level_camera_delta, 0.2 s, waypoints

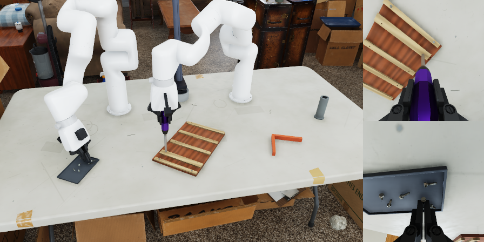R -389 824 963, 31 93 -17, 47 0 88, 2. L -66 670 1010, -1 100 -1, -98 -1 -19, 27. Camera 861, 0 56 83, 100 0 0

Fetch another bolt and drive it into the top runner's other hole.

R516477502494479502498 L508500503498500506474
